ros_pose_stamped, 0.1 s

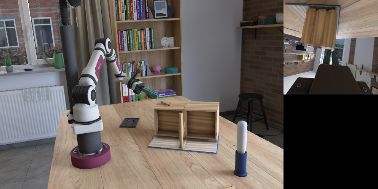R 385 226 193, 67 -63 -39, 66 74 -7, 6. Camera -18 -1036 523, 24 94 -23, 96 -26 -6
pose: {position: {x: 0.3849, y: 0.2262, z: 0.1927}, orientation: {x: 0.279, y: 0.784, z: -0.224, w: 0.507}}
gripper: {position: 0.0061}

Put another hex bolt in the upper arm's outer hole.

pose: {position: {x: 0.3958, y: 0.2132, z: 0.2050}, orientation: {x: 0.284, y: 0.735, z: -0.227, w: 0.572}}
gripper: {position: 0.0001}
